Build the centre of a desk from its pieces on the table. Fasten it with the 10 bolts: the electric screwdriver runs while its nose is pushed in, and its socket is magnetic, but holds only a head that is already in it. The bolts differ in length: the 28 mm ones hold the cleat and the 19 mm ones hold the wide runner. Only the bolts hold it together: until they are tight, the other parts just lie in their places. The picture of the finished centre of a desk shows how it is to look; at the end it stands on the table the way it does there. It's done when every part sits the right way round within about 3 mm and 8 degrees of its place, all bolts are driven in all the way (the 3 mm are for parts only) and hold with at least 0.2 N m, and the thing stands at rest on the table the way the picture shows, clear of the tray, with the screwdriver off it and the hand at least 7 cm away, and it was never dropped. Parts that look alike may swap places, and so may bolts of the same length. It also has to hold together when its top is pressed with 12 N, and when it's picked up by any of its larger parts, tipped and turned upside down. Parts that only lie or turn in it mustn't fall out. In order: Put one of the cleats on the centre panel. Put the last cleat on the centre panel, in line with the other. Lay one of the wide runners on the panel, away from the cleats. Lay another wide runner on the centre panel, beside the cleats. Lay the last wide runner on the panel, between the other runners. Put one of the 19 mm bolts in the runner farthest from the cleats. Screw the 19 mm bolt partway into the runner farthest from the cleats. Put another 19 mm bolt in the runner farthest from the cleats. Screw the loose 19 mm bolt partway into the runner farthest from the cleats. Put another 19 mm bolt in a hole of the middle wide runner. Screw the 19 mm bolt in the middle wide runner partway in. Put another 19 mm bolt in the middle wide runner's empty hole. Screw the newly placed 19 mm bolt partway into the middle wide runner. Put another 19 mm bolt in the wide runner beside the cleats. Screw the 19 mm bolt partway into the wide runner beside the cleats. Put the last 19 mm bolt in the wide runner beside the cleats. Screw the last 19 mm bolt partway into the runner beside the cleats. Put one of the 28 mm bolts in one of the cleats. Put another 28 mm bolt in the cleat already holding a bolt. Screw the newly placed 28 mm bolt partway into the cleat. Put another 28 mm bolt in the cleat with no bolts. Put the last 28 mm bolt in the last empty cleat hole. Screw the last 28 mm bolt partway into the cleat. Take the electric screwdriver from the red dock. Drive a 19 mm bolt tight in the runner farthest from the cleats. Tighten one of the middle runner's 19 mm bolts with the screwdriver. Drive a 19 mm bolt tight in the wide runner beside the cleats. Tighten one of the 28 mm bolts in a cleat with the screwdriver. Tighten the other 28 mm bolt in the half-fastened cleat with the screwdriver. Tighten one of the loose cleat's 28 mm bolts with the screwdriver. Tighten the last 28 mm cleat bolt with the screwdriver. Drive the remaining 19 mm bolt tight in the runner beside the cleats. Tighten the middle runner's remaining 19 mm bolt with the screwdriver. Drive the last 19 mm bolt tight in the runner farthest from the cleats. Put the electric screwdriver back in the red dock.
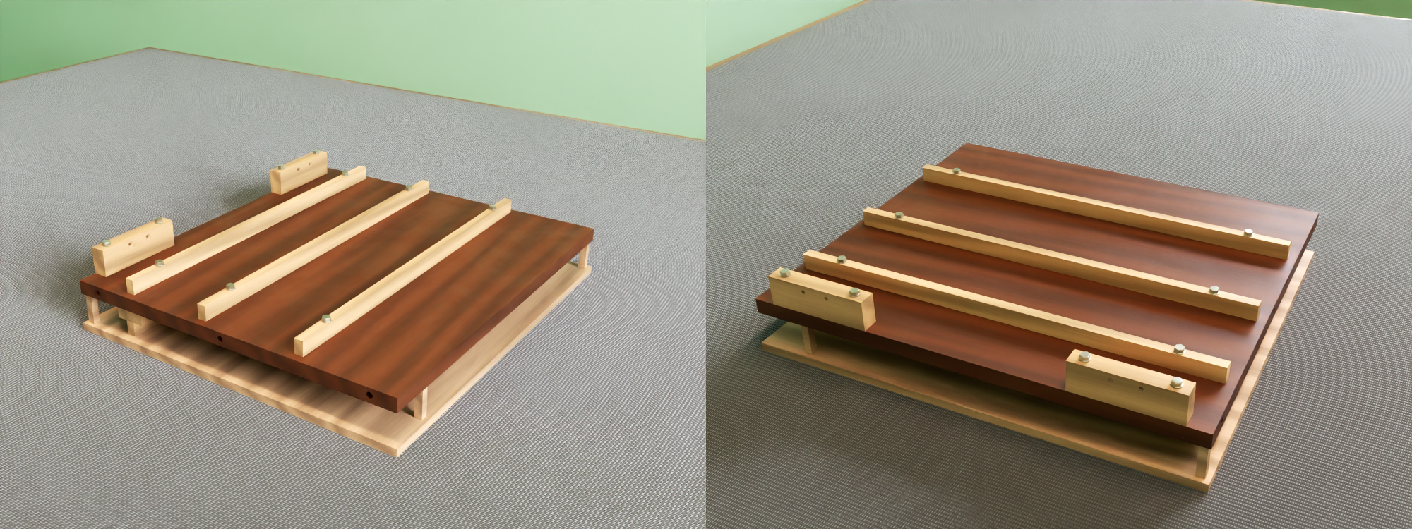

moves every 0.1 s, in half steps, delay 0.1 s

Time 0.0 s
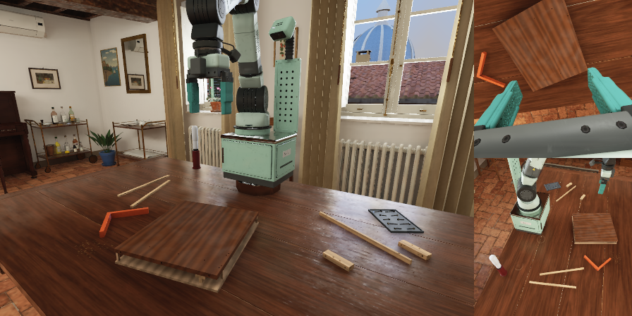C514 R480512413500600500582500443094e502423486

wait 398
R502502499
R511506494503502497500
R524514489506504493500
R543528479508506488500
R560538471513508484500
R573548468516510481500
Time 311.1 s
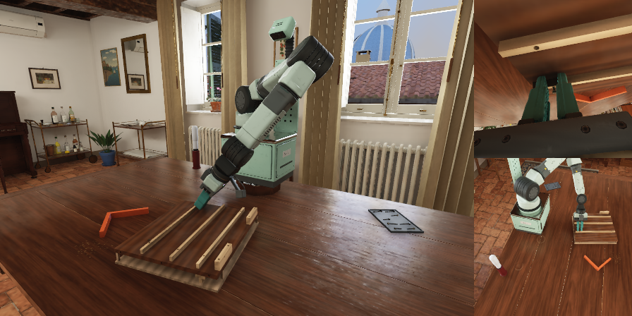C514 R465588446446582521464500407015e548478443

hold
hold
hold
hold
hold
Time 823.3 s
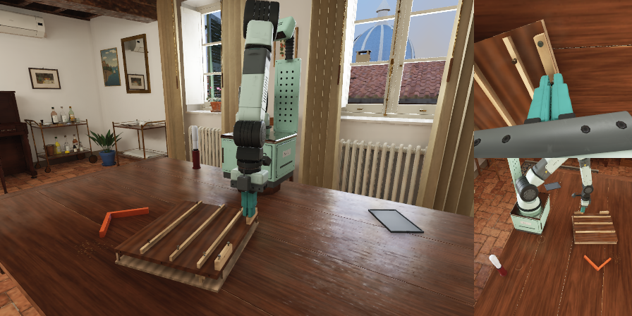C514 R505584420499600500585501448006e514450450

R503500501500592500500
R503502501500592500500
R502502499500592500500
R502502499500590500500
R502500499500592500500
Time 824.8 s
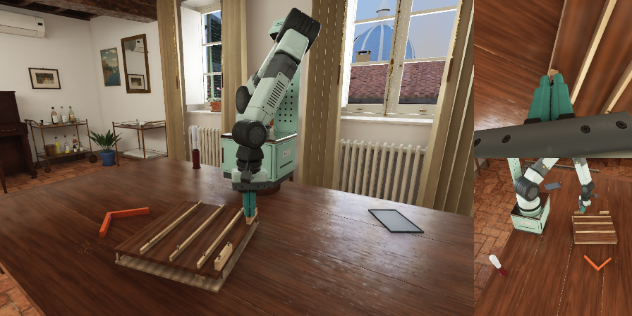C514 R505584421501600500400501503006e540458450

R499500498500590500500
R500502500498590501500
R500502500499574503500
R500502500501540502500
hold
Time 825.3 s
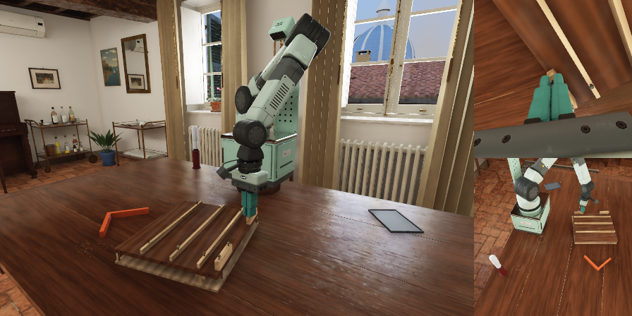C514 R505584421500600499430500572006e547462450

hold
hold
Re471484496
hold
R498502501499498498514
R500502500500498500511
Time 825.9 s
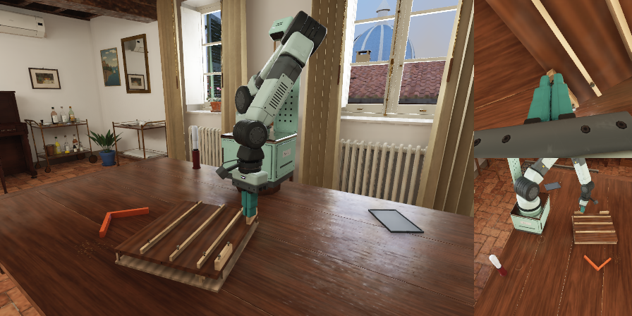C514 R505584421500600500431500573006e544460450

hold
R500500500
R498498501500496500500
R500498500499464498500
R500498500500422500500
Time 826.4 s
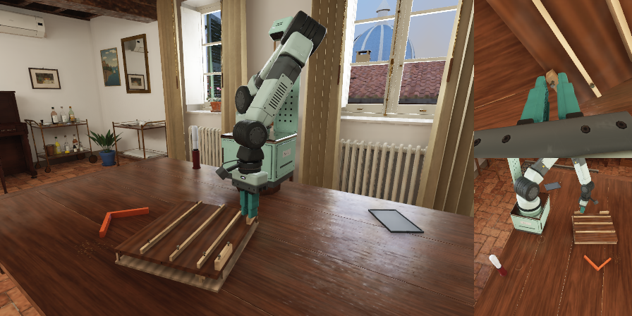C514 R505585421500600500430500572017e544460450

R499498498500400500500
R501500497500396500500
R500500500500392500500
R500498500500394500500
R500498500502396499500
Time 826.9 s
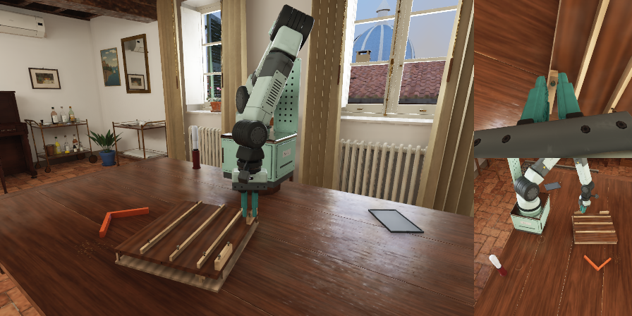C514 R505584420500600499400500492017e534455450

R500500500500392500500
R500500500500396500500
R501500502502396499500
R502500499502396499500
R500500500499396498500
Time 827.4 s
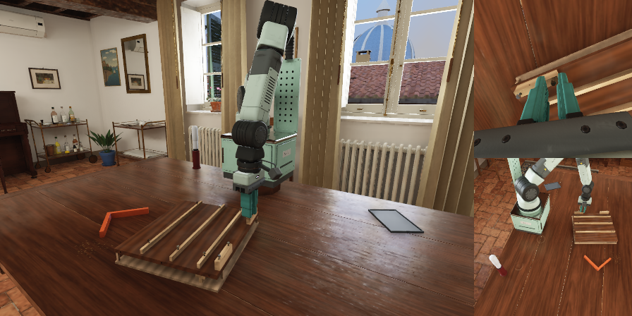C514 R505584420500600501453501412017e524452450

R500500500499392498500
R500500500500396500500
R500500500500396500500
R500500500500394500500
R500500500500394500500
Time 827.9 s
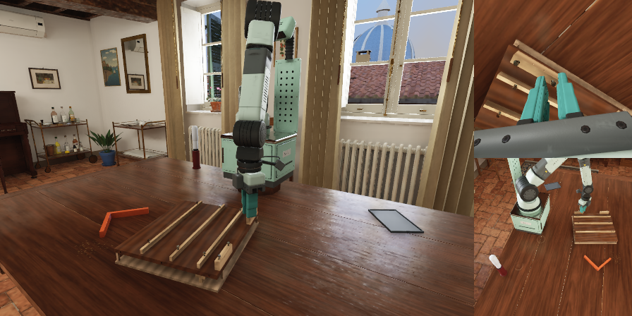C514 R505584420500600500548500412017e514450450

R500500500500394500500
R500500500500394500500
R500500500500396500500
R500500500500398500500
R500500500500394500500
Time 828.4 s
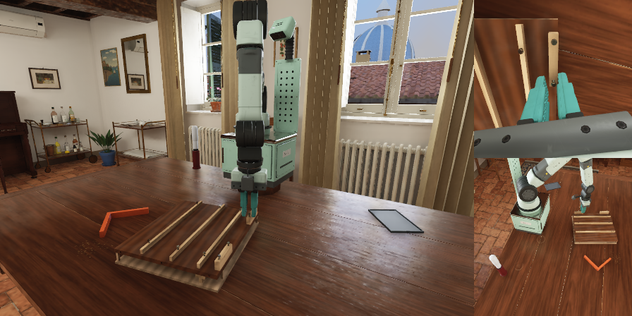C514 R505584420500600500600500492017e506450451

R501500502500396500500
R501500502500396500500
R500500500500396500500
R500500500500396500500
R500500500500394500500
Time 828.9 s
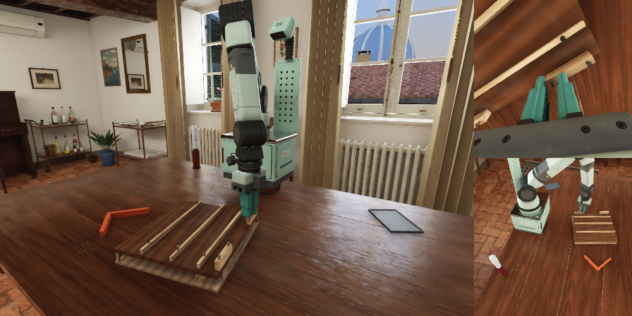C514 R505584420500600500560501580017e497451452

R500500500500398500500
R500500500500432500500
R500500500500472500500
hold
hold
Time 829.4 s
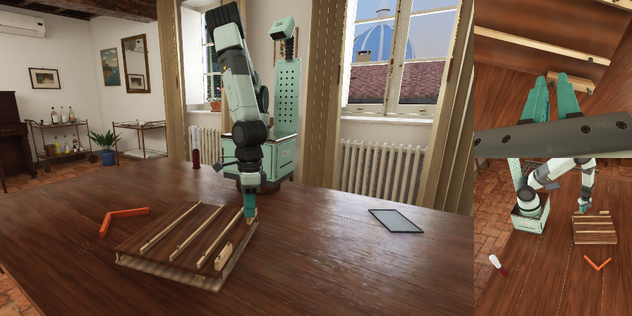C514 R505584420500600500493500600017e489452453

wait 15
R500500500500500500483
hold
hold
hold
hold
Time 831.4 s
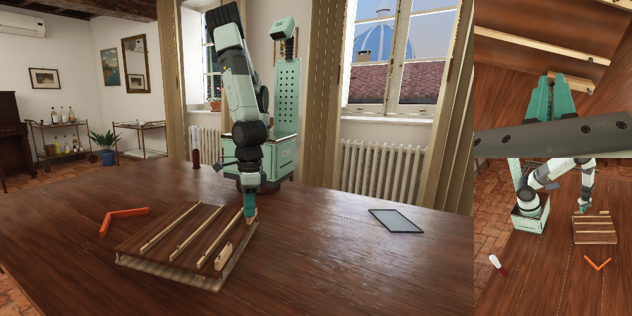C514 R505584420500600500494500600006e489452453

hold
R500502500
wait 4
R499502498
R499502498500518500500
R499502498500554500500
R499502498498580501500
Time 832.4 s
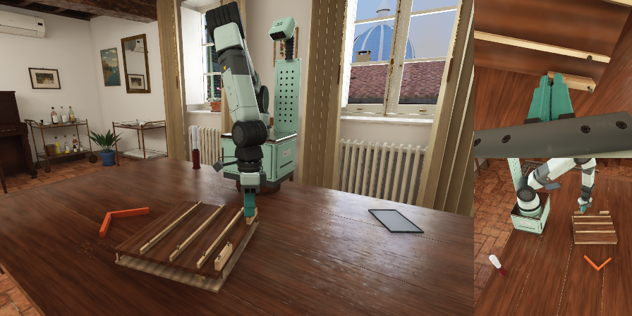C514 R505584420500600500504500600006e489452453

R499502498498592501500
R500502500500592500500
R499502498501594502500
R499502498501594502500
R500502500500592500500
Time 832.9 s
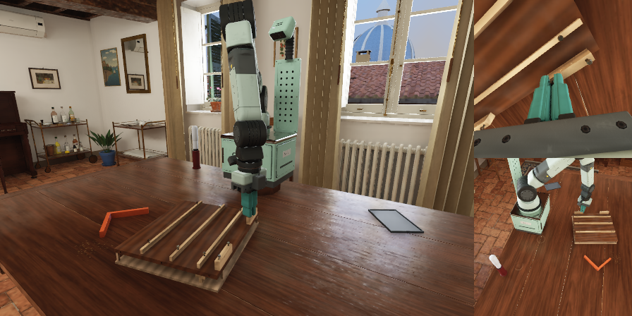C514 R505584420499600500578500563006e498450452

R500502500498592501500
R499500498498594501500
R499500498500594500500
R499502498500592500500
R500502500500592500500
